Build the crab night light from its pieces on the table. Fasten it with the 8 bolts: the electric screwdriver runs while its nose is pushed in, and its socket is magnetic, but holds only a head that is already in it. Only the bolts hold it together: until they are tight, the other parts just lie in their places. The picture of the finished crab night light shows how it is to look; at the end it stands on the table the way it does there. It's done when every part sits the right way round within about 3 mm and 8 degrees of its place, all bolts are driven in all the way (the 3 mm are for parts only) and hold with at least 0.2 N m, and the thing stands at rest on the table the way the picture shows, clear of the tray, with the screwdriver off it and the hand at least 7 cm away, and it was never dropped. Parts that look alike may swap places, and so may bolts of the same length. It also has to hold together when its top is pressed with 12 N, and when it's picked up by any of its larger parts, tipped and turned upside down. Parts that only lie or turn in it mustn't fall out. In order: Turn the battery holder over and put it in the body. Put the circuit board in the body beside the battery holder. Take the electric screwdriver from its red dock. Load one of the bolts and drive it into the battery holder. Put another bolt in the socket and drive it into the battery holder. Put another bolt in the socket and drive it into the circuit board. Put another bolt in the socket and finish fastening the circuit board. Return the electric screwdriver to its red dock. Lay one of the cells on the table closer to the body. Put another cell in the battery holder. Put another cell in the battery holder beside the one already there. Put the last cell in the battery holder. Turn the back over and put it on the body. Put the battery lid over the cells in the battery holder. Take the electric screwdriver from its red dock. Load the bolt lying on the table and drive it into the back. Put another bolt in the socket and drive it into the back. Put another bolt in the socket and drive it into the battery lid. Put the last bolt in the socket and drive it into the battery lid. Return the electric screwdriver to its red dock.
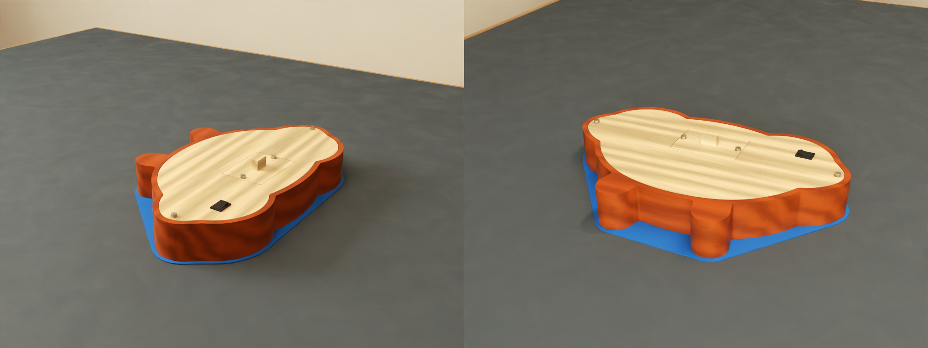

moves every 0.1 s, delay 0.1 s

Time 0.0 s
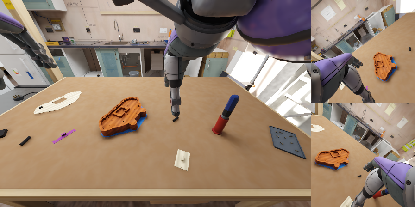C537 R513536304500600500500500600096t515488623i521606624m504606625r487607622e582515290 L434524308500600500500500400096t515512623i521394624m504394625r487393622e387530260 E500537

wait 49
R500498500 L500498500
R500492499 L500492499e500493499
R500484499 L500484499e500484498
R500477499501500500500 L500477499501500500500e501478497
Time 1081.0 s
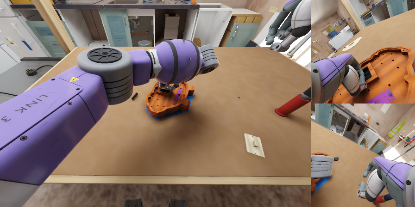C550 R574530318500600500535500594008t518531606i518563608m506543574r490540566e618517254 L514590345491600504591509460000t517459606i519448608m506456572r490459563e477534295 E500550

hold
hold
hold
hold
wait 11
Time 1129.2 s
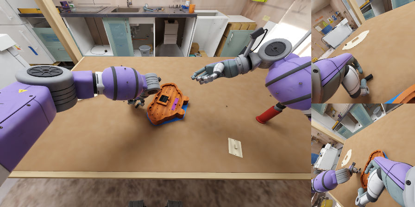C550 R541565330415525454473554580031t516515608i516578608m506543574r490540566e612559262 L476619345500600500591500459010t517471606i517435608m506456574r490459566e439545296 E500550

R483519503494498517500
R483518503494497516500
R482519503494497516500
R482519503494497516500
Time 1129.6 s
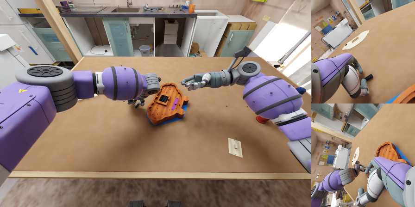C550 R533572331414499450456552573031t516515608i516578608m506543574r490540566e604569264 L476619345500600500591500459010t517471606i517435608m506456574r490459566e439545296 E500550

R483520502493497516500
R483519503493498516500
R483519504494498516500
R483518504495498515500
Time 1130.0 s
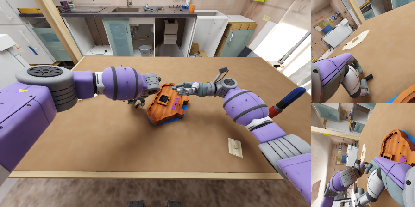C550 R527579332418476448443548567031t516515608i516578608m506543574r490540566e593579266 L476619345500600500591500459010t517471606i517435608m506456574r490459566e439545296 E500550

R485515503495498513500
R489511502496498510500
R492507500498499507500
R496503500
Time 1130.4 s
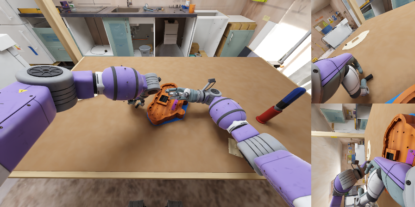C550 R520585333427455448432539562031t516515608i516578608m506543574r490540566e581584269 L476619345500600500591500459010t517471606i517435608m506456574r490459566e439545296 E500550

hold
hold
hold
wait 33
L500502500e502497501
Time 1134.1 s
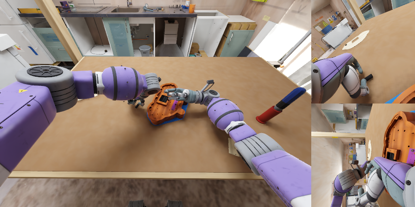C550 R520585333428454448431538562031t516515608i516578608m506543574r490540566e580585270 L476619345500600500591500459010t517471606i517435608m506456574r490459566e439545296 E500550

L500506501
L501510501
L500511500
L500509500
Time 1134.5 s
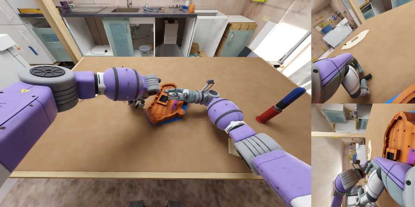C550 R520585333428454448431538562031t516515608i516578608m506543574r490540566e580585270 L476621345500600500591500459010t517471606i517435608m506456574r490459566e440546296 E500550

L500509500
L500508500
hold
hold
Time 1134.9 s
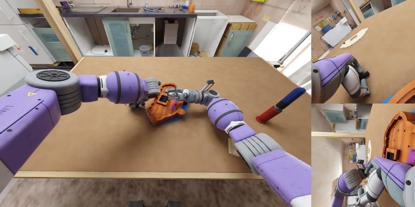C550 R520585333428454448431538562031t516515608i516578608m506543574r490540566e580585270 L476625345499600500591501459010t517471606i518436607m506456574r490459566e441548296 E500550

Lt500499500i500501500
Lt500495500i500504500
hold
Li500504501
Li500504501
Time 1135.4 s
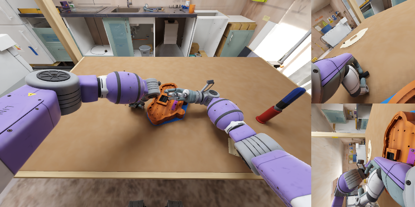C550 R520585333428454448431538562031t516515608i516578608m506543574r490540566e579585270 L476625345500600500591501459005t517467606i518438607m506456574r490459566e441548296 E500550

Lt500499500i500504500
Lt500498500i500505500
Lt501500500i500500501
Lt500500499i500501499r500500499
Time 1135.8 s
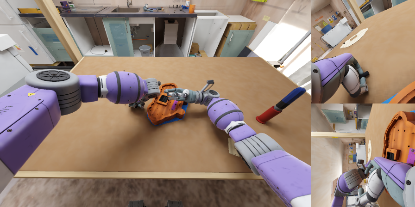C550 R520585333428454448431538562031t516515608i516578608m506543574r490540566e580585270 L476625345499600501591501459002t517466607i518442608m506456574r490459566e441548296 E500550

Lt501498498i501503498m500500497r500500497
hold
Lt500497499m500500497r500500497
L500500500i500503500m500500497r500500497
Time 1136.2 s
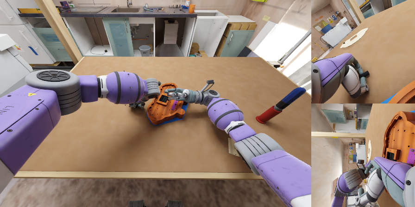C550 R520585333428454448431538562031t516515608i516578608m506543574r490540566e580585270 L476625345499600500591501459002t518466606i519442607m506456571r490459563e441548296 E500550

Lm500500497
Lt500497499m500500497r500500497
L500500500m500500497r500500497
Lt501496498m500500497r500499498
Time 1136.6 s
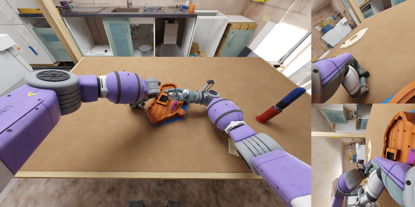C550 R520585333428454448431538562031t516515608i516578608m506543574r490540566e580585270 L476625345500600500591500459002t517466606i518443607m507456568r490459560e441548296 E500550

Li501503499r500499498
Lm500500498
Lt500496499r499499499
hold
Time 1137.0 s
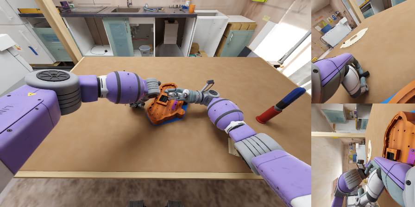C550 R520585333428454448431538562031t516515608i516578608m506543574r490540566e580585270 L476625345500600500591500459001t518465606i519442607m507456565r490458557e441548296 E500550

hold
Li500504499
hold
hold
hold
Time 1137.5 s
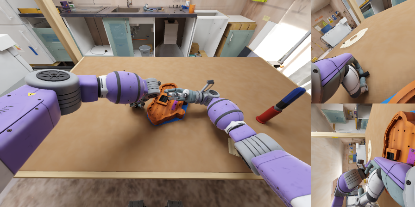C550 R520585333428454448431538562031t516515608i516578608m506543574r490540566e580585270 L476625345500600500591500459001t517465606i519443608m507456564r489458557e441548296 E500550

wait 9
Lt501496498
hold
hold
hold
hold
L500496500
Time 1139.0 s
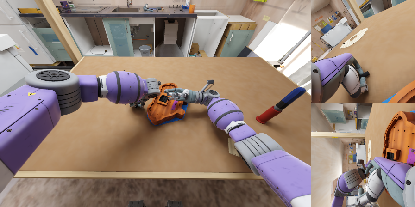C550 R520585333428454448431538562031t516515608i516578608m506543574r490540566e580585270 L476625345500600500591501459001t518465606i518443608m507456564r489458557e441548296 E500550

L501491500
L501484501i501504498
L500479500500501500500
L501476499500504499500t501497499
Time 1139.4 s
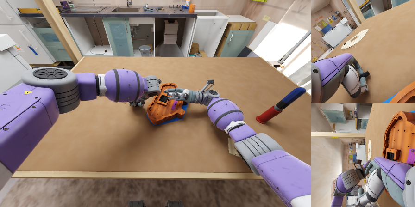C550 R520585333428454448431538562031t516515608i516578608m506543574r490540566e580585270 L476621345500600500591500459001t518465606i518443608m507456564r489458557e440546296 E500550

L503477497500507499500e490483501
Re502497502 L505479495501511498500
L508481492501515497500
L509483492501516496500
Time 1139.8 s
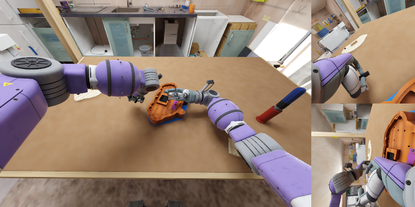C550 R520585333428454448431538562031t516515608i516578608m506543574r490540566e580584270 L477612344501600501588500452001t518465606i519443608m507456564r489458557e436539296 E500550

L509484493501517496500
L509483493502517496500
L508483492502517496500
L508484492501517496500
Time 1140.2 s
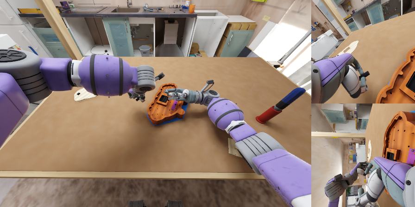C550 R520586333428454448431538562031t516515608i516578608m506543574r490540566e580584270 L482604341508600503570496429001t518465606i519443608m507456564r489458557e428535294 E500550

L508484492501517496500
L508483492502517496500e484488493
L509483492502517496500
L509483492501517496500
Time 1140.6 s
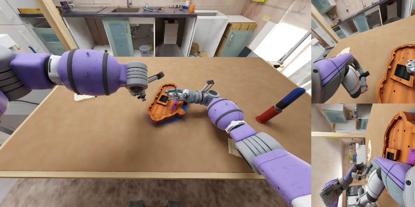C550 R520586333428454448431538562031t516515608i516578608m506543574r490540566e580584270 L486596337514599502550495413001t518465606i519443608m507456564r489458557e421531291 E500550

L508484492501517496500
L508486492502517495500
L508489491502517495500
L509490491501517496500e488495492
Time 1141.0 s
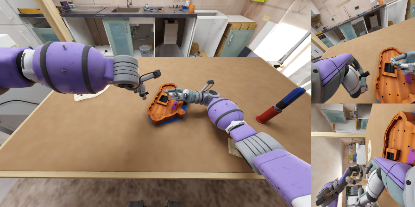C550 R520586333428454448431538562031t516515608i516578608m506543574r490540566e580584270 L490589334520598501525495403001t518465606i519443608m507456564r489458557e414528288 E500550

L509491492501517496500
L508492493502517496500
L508492493502516496500
L508492493501516496500
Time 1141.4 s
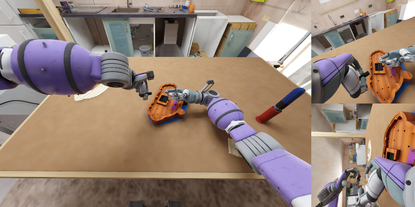C550 R520586333428454448431538562031t516515608i516578608m506543574r490540566e580584270 L493586330525597497503497400001t518465606i519443608m507456564r489458557e409527284 E500550

L509492492501517496500e492496493
R495496497e502503497 L509492492502518496500
R489492493 L509492492502517496500e494496495
R486491490e507510490 L508493492501517496500
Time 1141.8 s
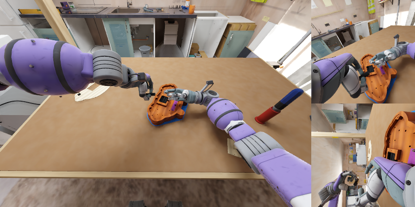C550 R516583334428454448432538562031t516515608i516578608m506543574r490540566e576582270 L495580328529595492473501404001t518465606i519443608m507456564r489458557e402525283 E500550

R484485489500500500500 L508490493502517495500
R483490489 L507494493501515496500
R485488491 L508491495501514496500e500493499
R487492491e501503494 L506495496501511497500
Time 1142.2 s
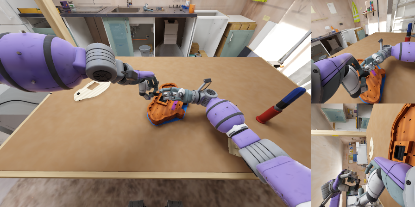C550 R512579328428454448431539561031t516515608i516578608m506543574r490540566e582587265 L502578323533594487451505413001t518465606i519443608m507456564r489458557e404525280 E500550

R487492491 L505497497501508498500
R488494490
R491492492
R494496495
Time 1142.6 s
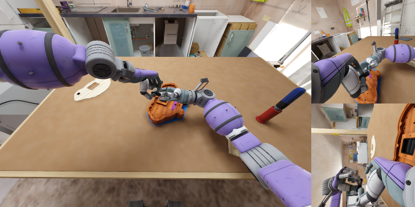C550 R507576324428454448431539561031t516515608i516578608m506543574r490540566e583588263 L504576321534593484441508420001t518465606i519443608m507456564r489458557e404524280 E500550

hold
Li501504497
hold
Lt500497499
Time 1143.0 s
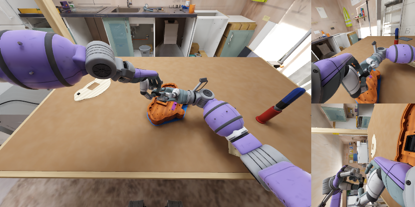C550 R505575323428454448431539561031t516515608i516578608m506543574r490540566e583589262 L504577321534593484441508420001t518465606i519443608m507456564r489458557e404525280 E500550

hold
hold
Lt500496498
hold
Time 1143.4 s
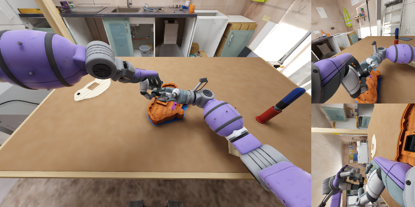C550 R505575323428454448431539561031t516515608i516578608m506543574r490540566e583589262 L504577321534593484441508420001t518466607i519443607m507456564r489458557e404525280 E500550

hold
hold
Li500503499
hold
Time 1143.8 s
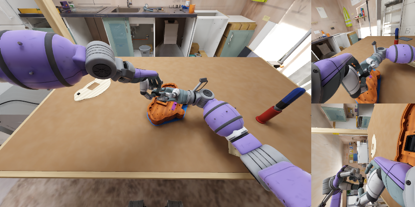C550 R505575323428454448431539561031t516515608i516578608m506543574r490540566e583589262 L504577321534593484441508420001t518466606i519443607m507456564r489458557e404525280 E500550

hold
hold
hold
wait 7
R499500499501498502500
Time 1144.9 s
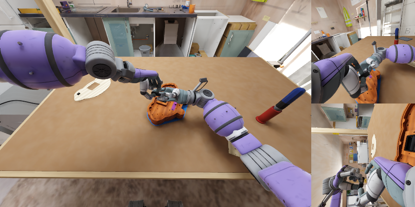C550 R505575323428454448431539561031t516515608i516578608m506543574r490540566e583589262 L504577321534593484441508420001t518465606i519443608m507456564r489458557e404525280 E500550

R498499498502497504500
R496498498502497504500
R496497497
R496497496501499501500
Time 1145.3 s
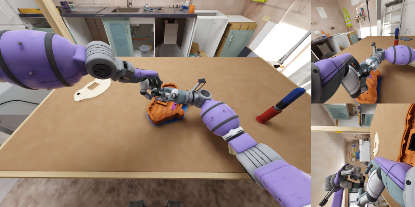C550 R504575322432452445427534560031t516515608i516578608m506543574r490540566e581589263 L504577321534593484441508420001t518465606i519443608m507456564r489458557e404525280 E500550

R496498496
R497499497
hold
hold
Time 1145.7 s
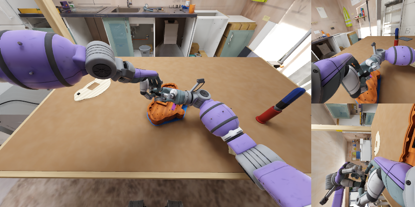C550 R503574321433452444427533559031t516515608i516578608m506543574r490540566e580590263 L504577321534593484441508420001t518465606i519443608m507456564r489458557e404525280 E500550

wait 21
R500499501
hold
hold
Rt500502499i500498500
Rt501505499i501495500
Rt500504499
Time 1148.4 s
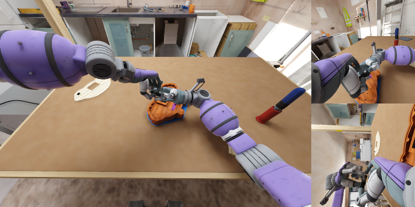C550 R503574321432452444427533559031t516515608i516578608m506543574r490540566e580590263 L504577321534593484441508420001t518465606i519443608m507456564r489458557e404525280 E500550

Rt501505499i501495499
Rt500504500i500494500
Ri500499500
Rt499499500
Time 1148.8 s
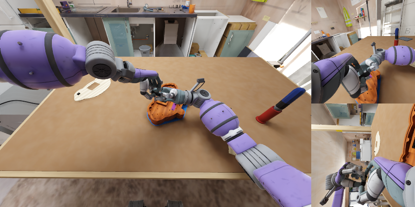C550 R503574321432452444427533559023t517520607i517573608m506543574r490540566e580590263 L504577321534593484441508420001t518466606i519443608m507456564r489458557e404525280 E500550

Rt500501499i501496498m500500498r500500499 L500500500
Rm500500497r500500497
Rt500502499m500500497
Rt500503499i500495499m500500497r500500497
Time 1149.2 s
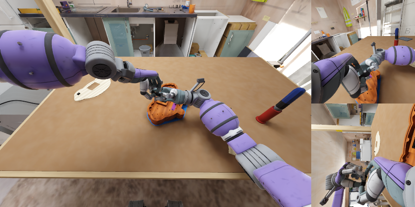C550 R503574321432452444427533559023t516520607i517573608m506543573r490541565e580590263 L504577321534593484441508420001t518466606i519443608m507456564r489458557e404525280 E500550

Rm500500497r500500497
Rm500500497
Rm500500497r500501498
hold
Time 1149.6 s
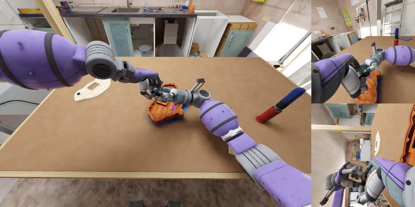C550 R503574321432452444427533559023t517520607i516573608m506543569r490541561e580590263 L504577321534593484441508420001t518466606i519443608m507456564r489458557e404525280 E500550

Rm500501498r500501499
Lt501496498
Lt500498499i500502499
Lt500499500i500501500
Lt500501500i500499500
Lt500502500i500498500
